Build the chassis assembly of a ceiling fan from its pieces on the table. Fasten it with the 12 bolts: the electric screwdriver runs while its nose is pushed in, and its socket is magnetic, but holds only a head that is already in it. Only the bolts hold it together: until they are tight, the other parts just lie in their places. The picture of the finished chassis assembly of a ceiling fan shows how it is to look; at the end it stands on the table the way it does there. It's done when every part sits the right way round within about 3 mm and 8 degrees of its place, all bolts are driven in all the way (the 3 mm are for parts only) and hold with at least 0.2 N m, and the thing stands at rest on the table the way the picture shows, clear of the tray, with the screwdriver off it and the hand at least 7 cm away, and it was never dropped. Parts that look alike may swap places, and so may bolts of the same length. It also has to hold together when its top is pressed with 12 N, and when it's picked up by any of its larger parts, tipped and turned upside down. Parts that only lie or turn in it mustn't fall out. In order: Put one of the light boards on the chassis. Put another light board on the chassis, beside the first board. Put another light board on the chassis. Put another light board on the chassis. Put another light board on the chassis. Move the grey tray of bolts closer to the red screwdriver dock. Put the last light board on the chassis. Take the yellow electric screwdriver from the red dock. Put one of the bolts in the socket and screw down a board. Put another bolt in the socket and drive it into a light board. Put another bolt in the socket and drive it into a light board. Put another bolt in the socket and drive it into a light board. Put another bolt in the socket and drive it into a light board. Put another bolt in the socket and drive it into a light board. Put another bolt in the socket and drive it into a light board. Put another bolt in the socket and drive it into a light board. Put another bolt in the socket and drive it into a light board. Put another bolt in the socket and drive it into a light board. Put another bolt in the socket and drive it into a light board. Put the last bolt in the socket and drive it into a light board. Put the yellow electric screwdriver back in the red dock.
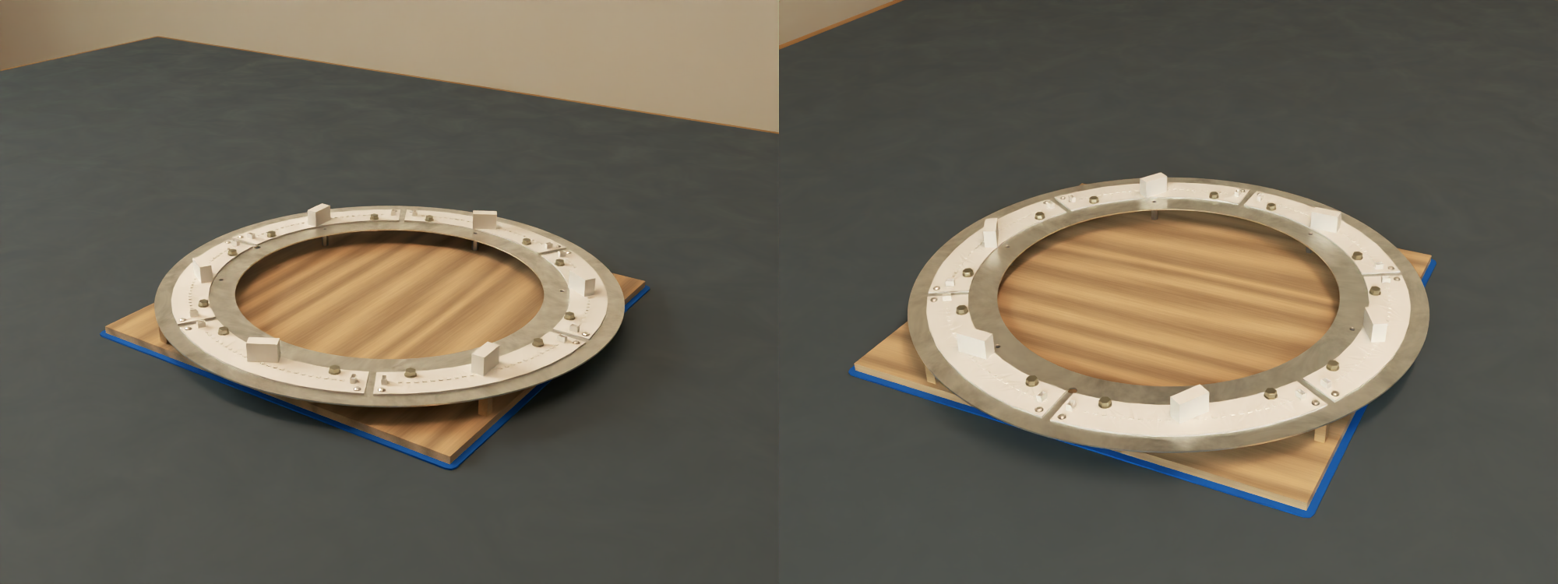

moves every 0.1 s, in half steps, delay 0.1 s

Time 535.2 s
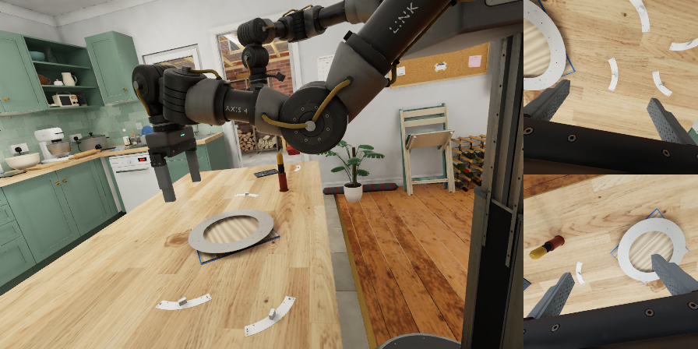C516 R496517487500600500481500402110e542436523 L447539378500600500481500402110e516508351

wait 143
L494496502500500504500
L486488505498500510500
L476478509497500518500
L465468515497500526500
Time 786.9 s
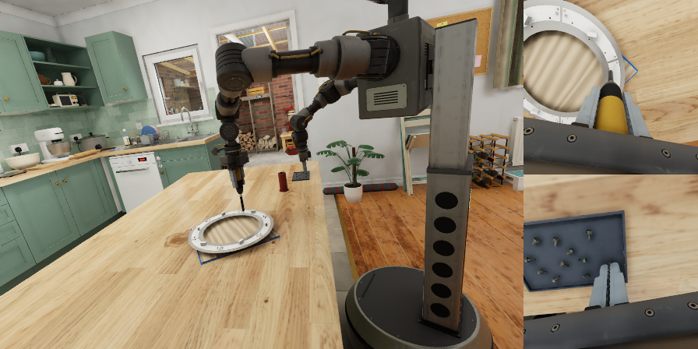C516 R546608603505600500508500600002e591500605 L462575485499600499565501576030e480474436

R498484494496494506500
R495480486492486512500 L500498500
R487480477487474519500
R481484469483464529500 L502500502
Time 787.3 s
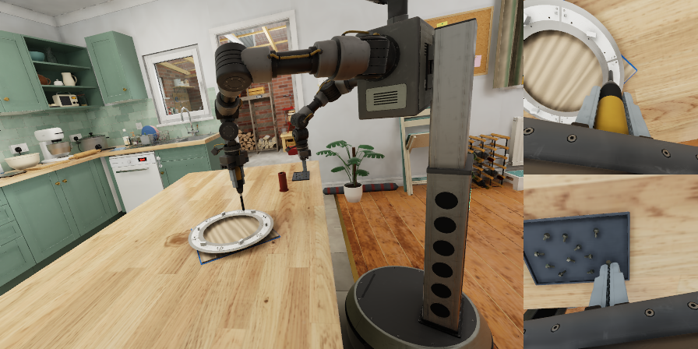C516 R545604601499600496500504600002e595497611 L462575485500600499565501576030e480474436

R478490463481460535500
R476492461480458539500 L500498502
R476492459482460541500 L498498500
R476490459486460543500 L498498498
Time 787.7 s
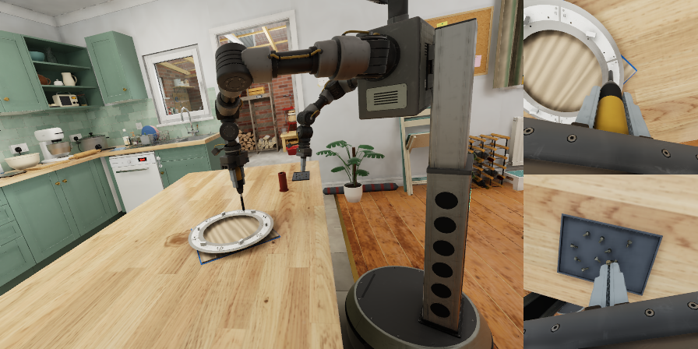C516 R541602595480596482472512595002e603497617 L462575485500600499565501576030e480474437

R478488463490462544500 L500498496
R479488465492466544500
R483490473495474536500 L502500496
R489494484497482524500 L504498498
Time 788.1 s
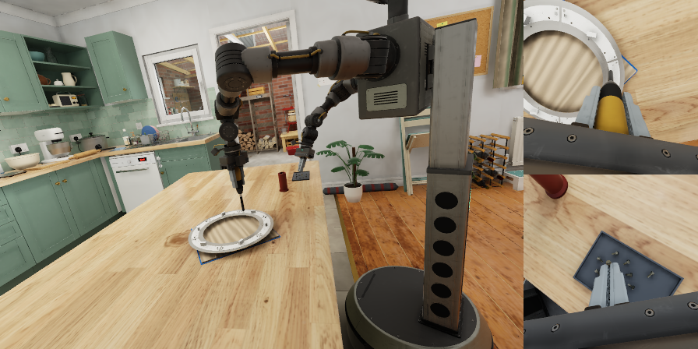C516 R535600586457583465441503581002e613502622 L462575485500600499565501576030e480474436

R492498490498490512500
L502500498
L502500500
L502500502
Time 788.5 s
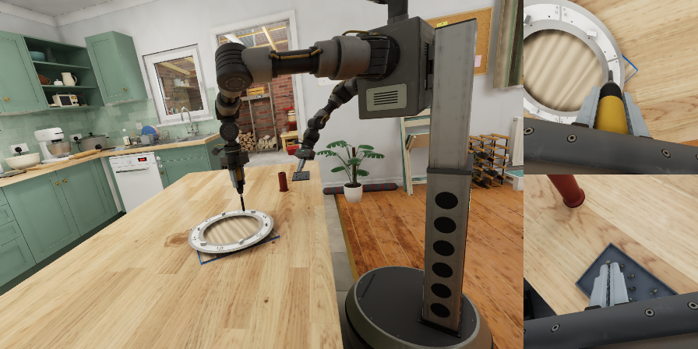C516 R534599584453579461436500577002e614504622 L463575485500600499565501576030e480474436

L500502502
L498502500
L498504500
hold
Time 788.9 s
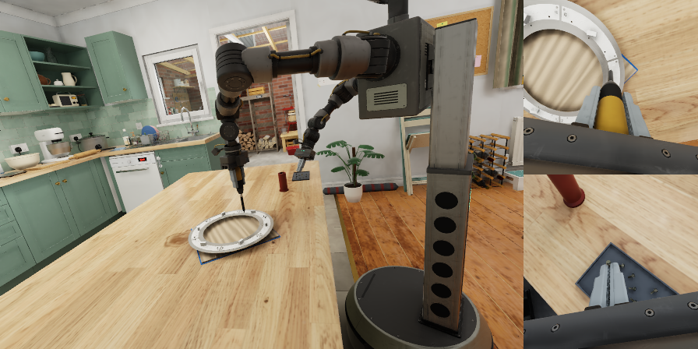C516 R534599584453579461436500577002e614504622 L463575485500600499565501576030e480474436

R500500500
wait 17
L498500500
L498496498
hold
L498498500
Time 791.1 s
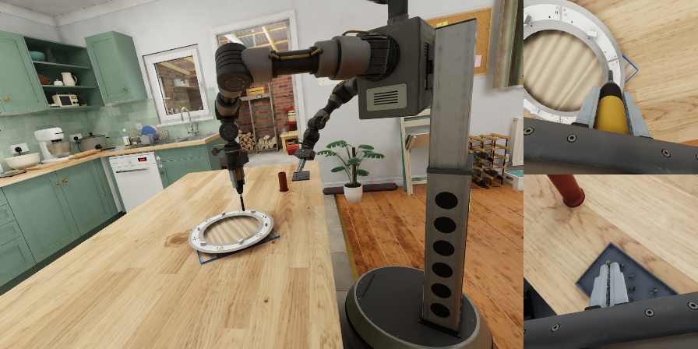C516 R534599584453579461436500577002e614504622 L462575484500600499565501576030e480474436

L498500502
hold
hold
L498498500
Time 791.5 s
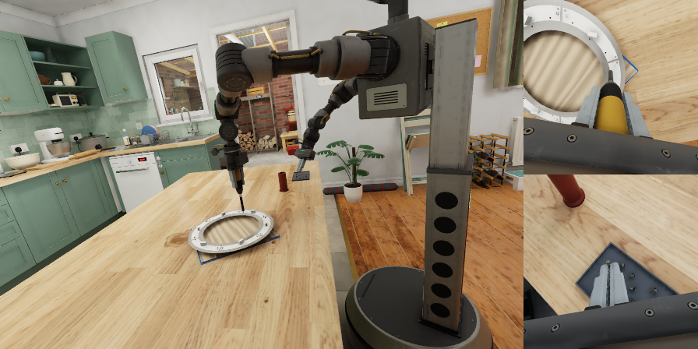C516 R534599584453579461436500577002e614504622 L462575485500600499565501576030e480474436

L500498498
hold
L504500498
hold
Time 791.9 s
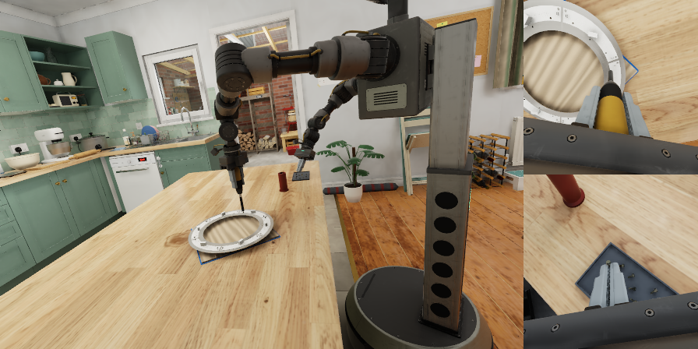C516 R534599584453579461436500577002e614504622 L462575484500600499565501576030e480474436

L504500500
L504500502
L502500504
hold
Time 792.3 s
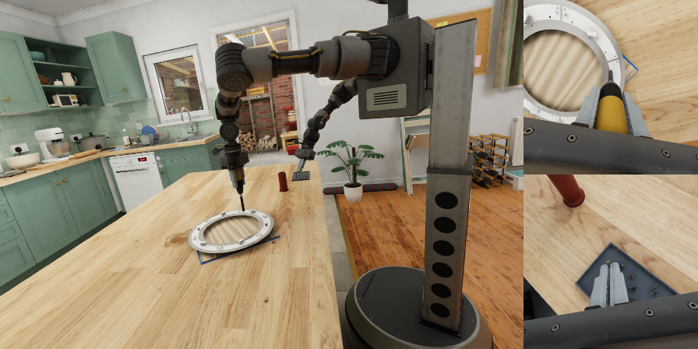C516 R534599584453579461436500577002e614504622 L463575485500600499565501576030e480474436

hold
L498500502
L498502502
L500502498
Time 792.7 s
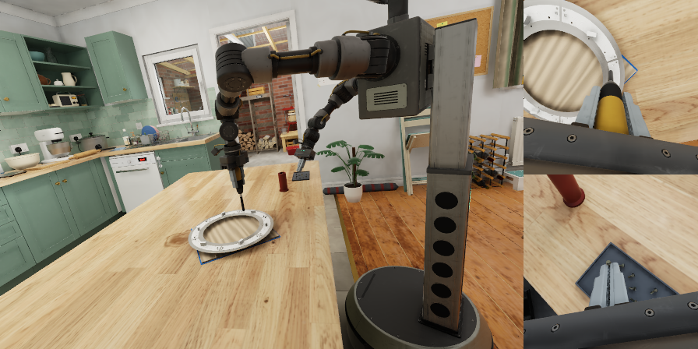C516 R534599584453579461436500577002e614504622 L462575485500600499565501576030e480474437

hold
hold
hold
hold
hold
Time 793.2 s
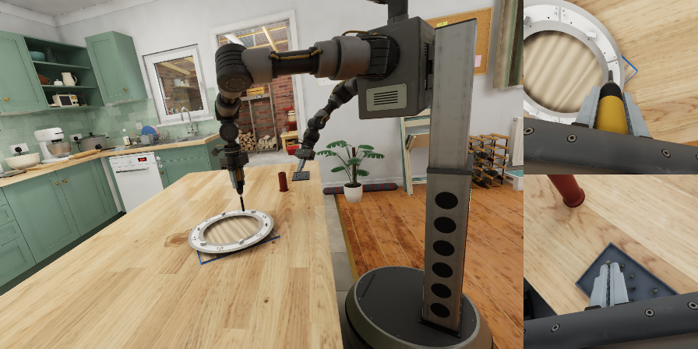C516 R534599584453579461436500577002e614504622 L462576485500600499565501576030e480475436

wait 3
L502500498
L500502498
L500506498
L500508498
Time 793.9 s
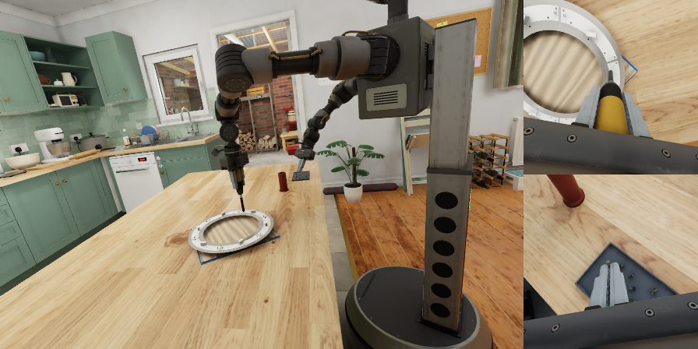C516 R534599584453579461436500577002e614504622 L462576485500600500565500576030e480475436

L500508498
L500508498
hold
hold
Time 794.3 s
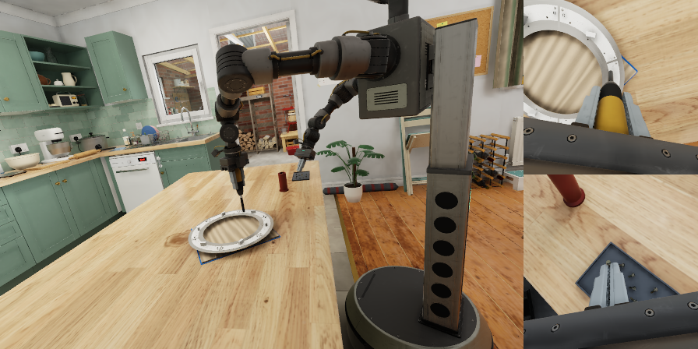C516 R534599584453579461436500577002e614504622 L462577485500600499565500576030e480475436

L500508498498500500500
hold
hold
L500508498
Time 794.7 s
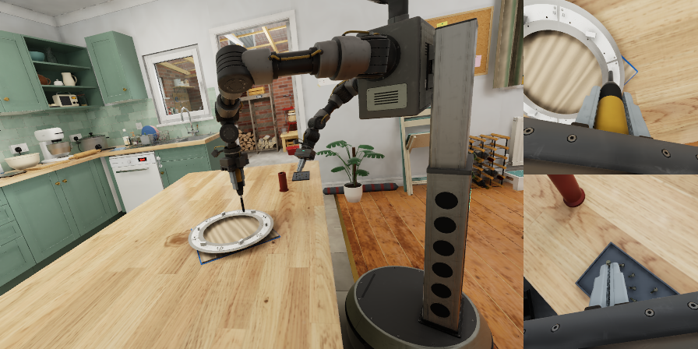C516 R534599584453579461436500577002e614504622 L462577485500600499564500576030e480476437

hold
L500508496
hold
hold
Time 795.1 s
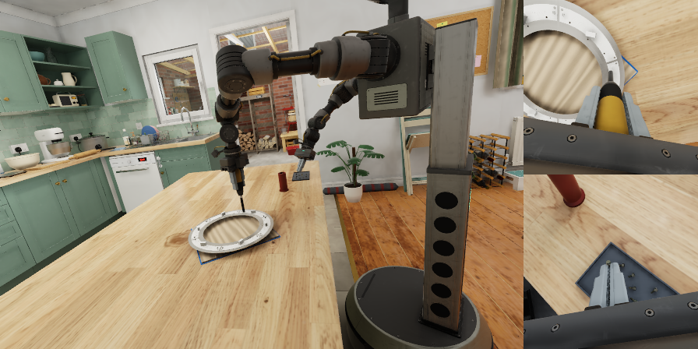C516 R534599584453579461436500577002e614504622 L462577485500600499564500576030e480476437

hold
hold
L500508498
hold
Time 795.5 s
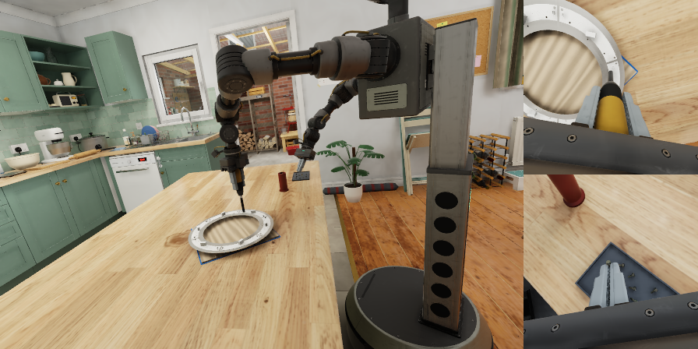C516 R534599584453579461436500577002e614504622 L462577485500600499564500576030e480476437

L500508498
hold
hold
hold
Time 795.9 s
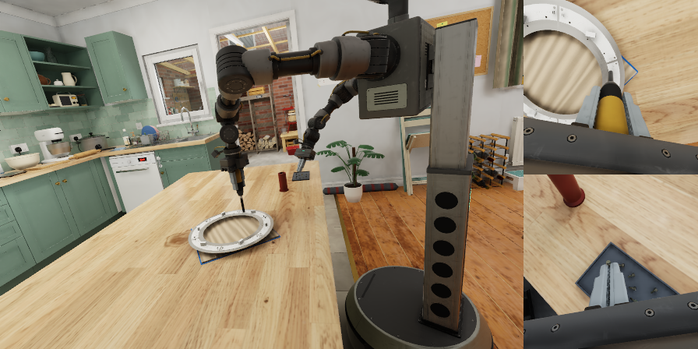C516 R534599584453579461436500577002e614504622 L462577485500600499564500576030e480476437

L502508498
hold
hold
hold
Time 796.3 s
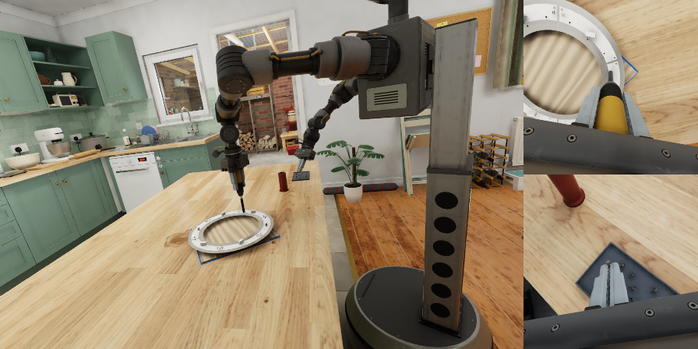C516 R534599584453579461436500577002e614504622 L462577485500600499564501576030e480476437

hold
hold
L500508498
hold
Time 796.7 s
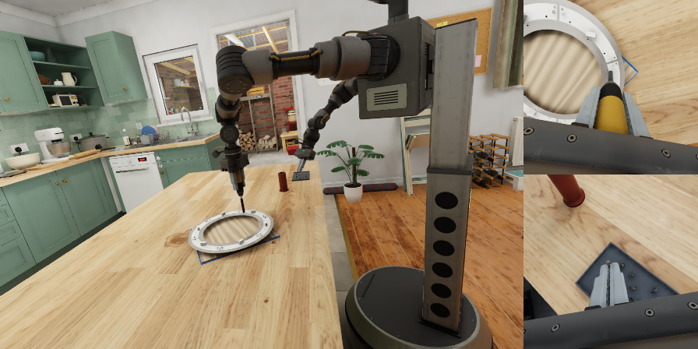C516 R534599584453579461436500577002e614504622 L462578485500600499564501577030e480476437

L500508498
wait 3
L502508498
hold
hold
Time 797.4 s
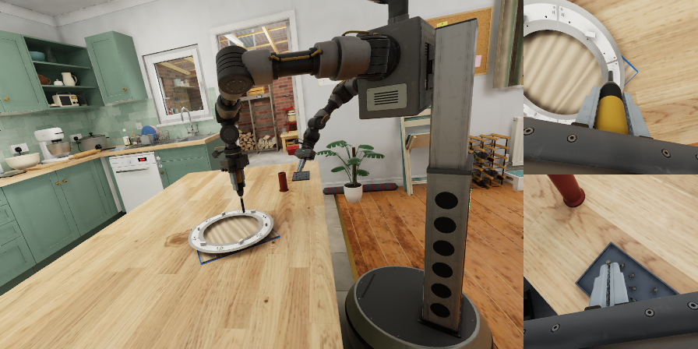C516 R534599584453579461436500577002e614504622 L462578485500600499564501577030e480476437

L500508498
hold
hold
hold
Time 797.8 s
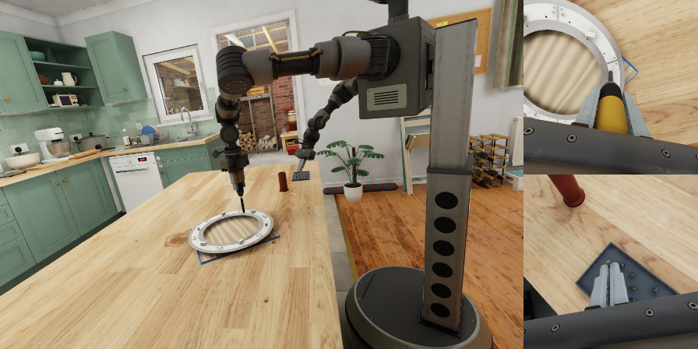C516 R534599584453579461436500577002e614504622 L462578485500600499564501576030e480476437

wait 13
L500504498
L500498498
L500484500
L502470506500500498500
L509460528502500496500
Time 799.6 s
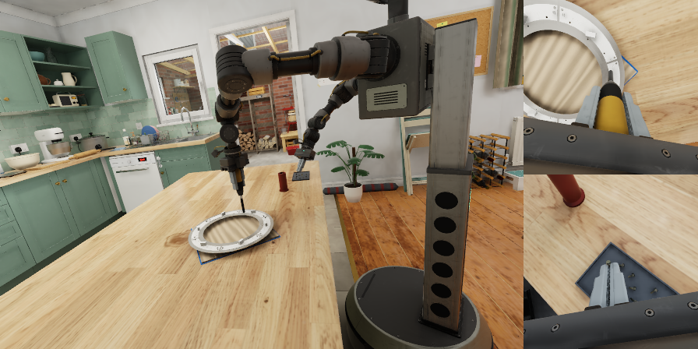C516 R534599584453579461436500577002e614504622 L462577485500600499564500576030e480475436

L518464555506500492500
L527478579508500488500
L530492597511500486500e500502560
L532498605513500487500
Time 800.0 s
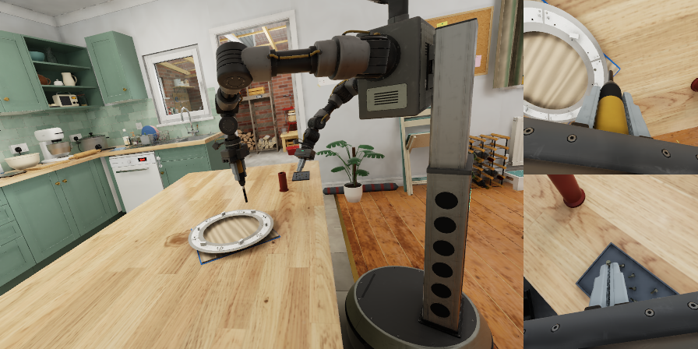C516 R534599584453579461436500577002e614504622 L466570496506600503564494576030e480473442

L534498607513500487500
L538498608513500487500
L541498610513500487500
L544498606513500487500
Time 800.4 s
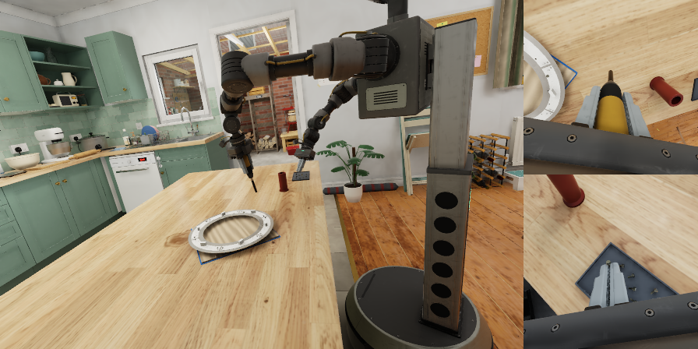C516 R534599584453579461436500577002e614504622 L473570519517598512563480575030e481476458

L546496602513500487500
L550494598513500487500
L552492596513500487500
L556494590513500487500e520516551
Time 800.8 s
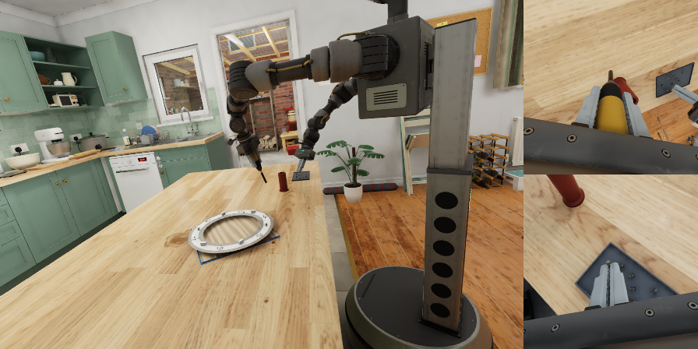C516 R534599584453579461436500577002e614503622 L483569542527594520560467573030e485481473

Re500498502 L564494587515500485500
L575494577515500483500
L581492567515498485500
L588500550513498487500
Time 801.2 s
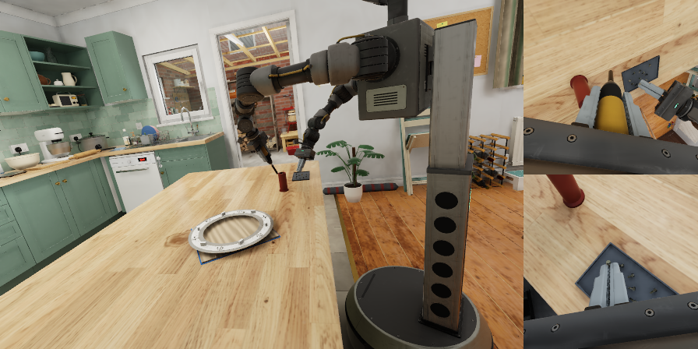C516 R533599584453579461436500577002e614503623 L497568561537588529555453569030e489484483

L589500538508500490500
L577508527506500494500
L557518518504500496500
L534518511
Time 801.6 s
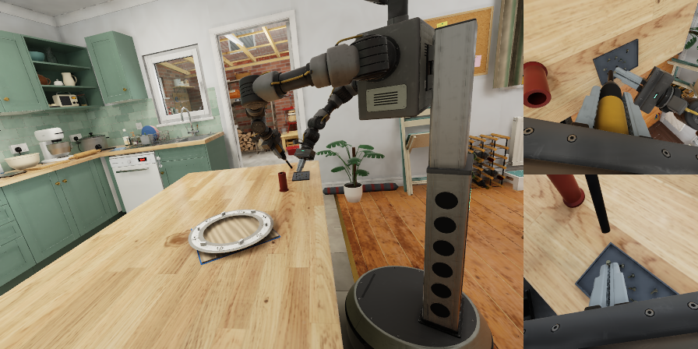C516 R534599584453579461436500577002e614503622 L515569570543583535551445566030e491491486

L514514507
L504508502
R502498500
hold
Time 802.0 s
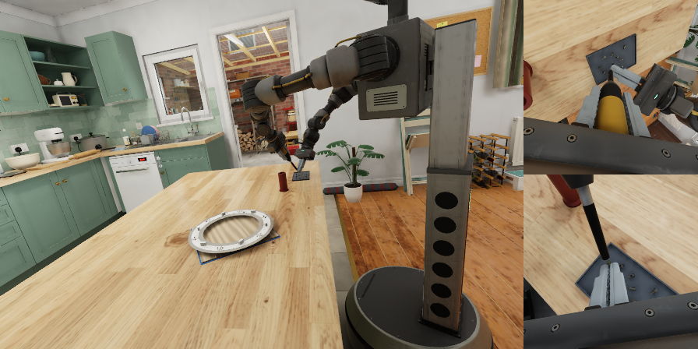C516 R534599584453579461436500577002e614503622 L520573572544582536551444565030e492494487

hold
hold
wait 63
L502500502
L502502502
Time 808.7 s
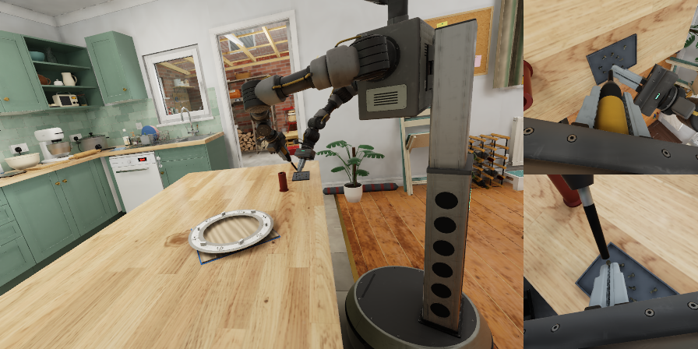C516 R534599584453579461436500577002e614503623 L520573572544582536551444565030e492494487

L504504502
L502504504
L502502502
L502502500
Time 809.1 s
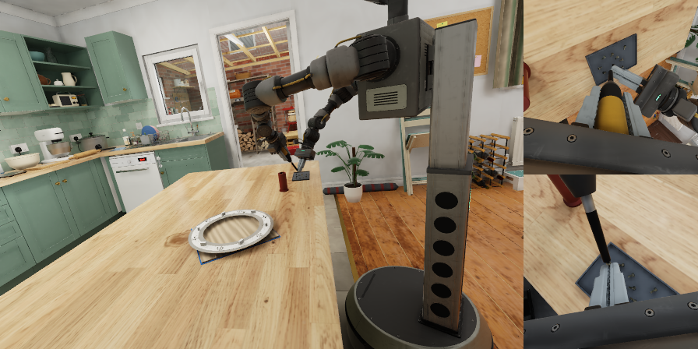C516 R534599584453579461436500577002e614503623 L520574573544582536551444565030e493495488

L504504500
L504504502
R498498498500500502500 L504506502
L506508502
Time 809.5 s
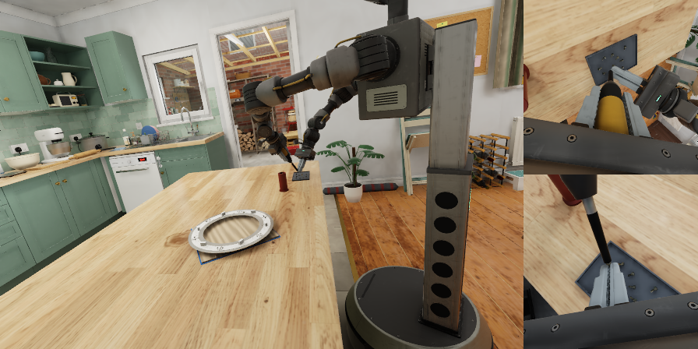C516 R534599584453579461436500577002e614503623 L521575573544582536551444565030e493495489

L506508504
L506508504
R496492496
hold
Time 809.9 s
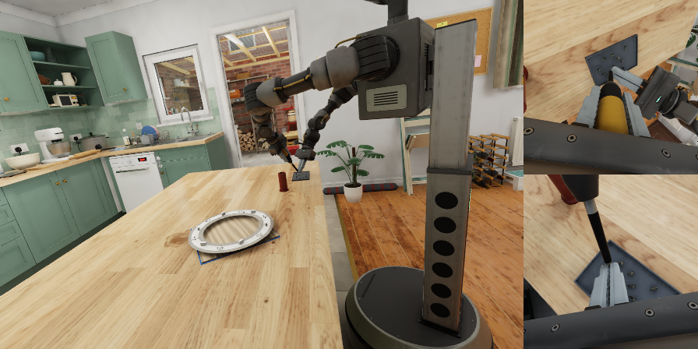C516 R534600584453580462436500577002e614503622 L521576573544582536551444565030e494496489

L504506500
hold
L504502498
L502500496
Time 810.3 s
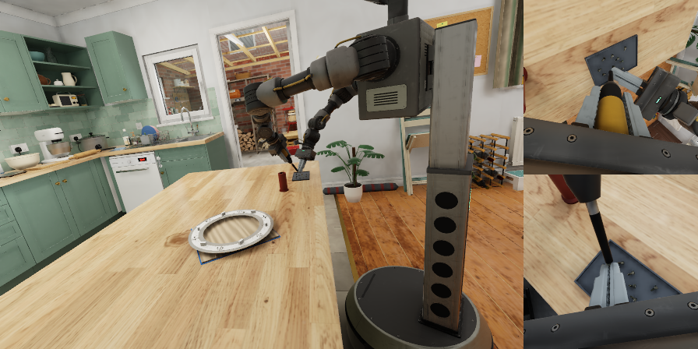C516 R534600584453580462436500577001e614503622 L521576574544582537551444565030e494496489

L502500498
hold
hold
hold
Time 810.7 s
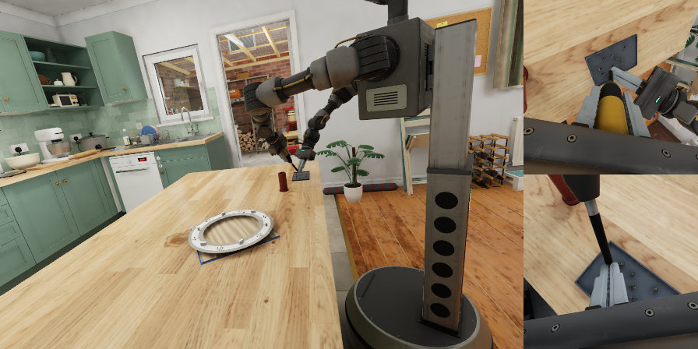C516 R534600584453579462436500577001e614503622 L521575573544582536551444565030e493496489

hold
hold
hold
hold
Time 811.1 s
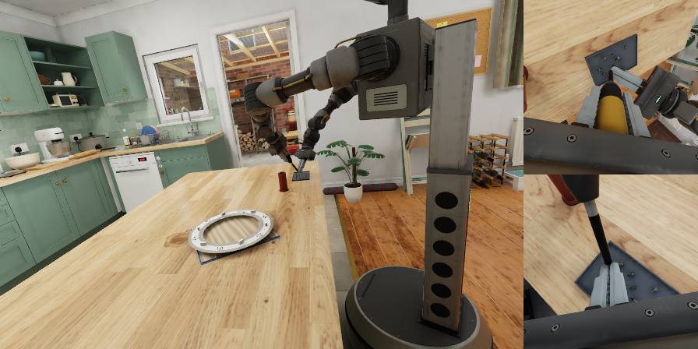C516 R534600584453579462436499577001e614503622 L521575573544582536551444565030e493496489

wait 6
L502502500502500500500
L496498494504500496500
L489494488506500492500
L483494485508500490500
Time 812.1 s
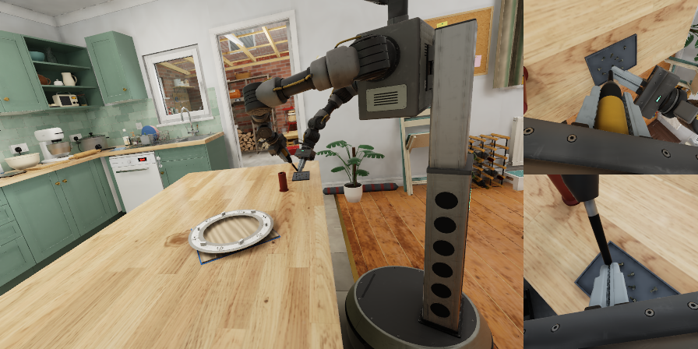C516 R534599584453579461436499577002e614503623 L520575573545581537550442565030e493496488

L483492485508500490500
L488494492506500494500
hold
hold
